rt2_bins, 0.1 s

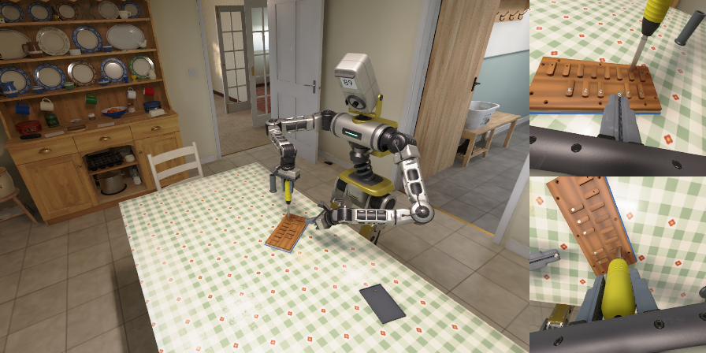R 414 -101 206, 0 0 -100, 35 -94 0, 32. L 396 37 91, 26 -82 -51, -95 -31 1, 2. Base. Camera 1137 885 936, -46 -76 -47, -84 54 -5

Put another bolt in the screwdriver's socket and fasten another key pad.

0 128 128 128 128 128 128 255 128 128 128 128 128 128 255 128 128 128
